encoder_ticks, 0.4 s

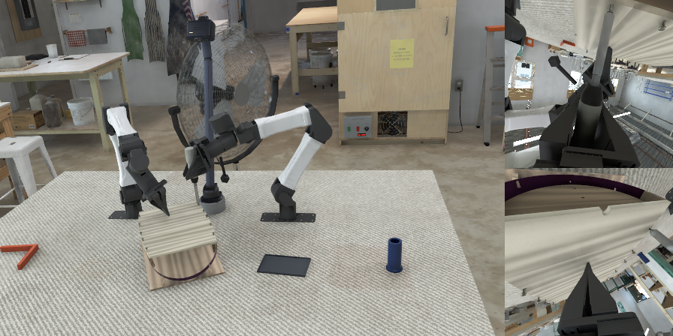R joints 35 -10 118 39 69 1, 284 -67 129, 21 59 -78, -68 66 31, 0. L joints 70 -34 133 8 102 4, 208 -7 230, 52 -80 -29, 84 54 0, 29. Camera 1657 535 852, -91 -20 -37, -18 98 -8
2445,1937,3387,2491,2830,2059,0,2842,1656,3566,2142,3208,2092,29

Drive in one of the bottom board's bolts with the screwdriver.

2445,1937,3387,2491,2830,2059,0,2842,1656,3566,2142,3208,2092,19
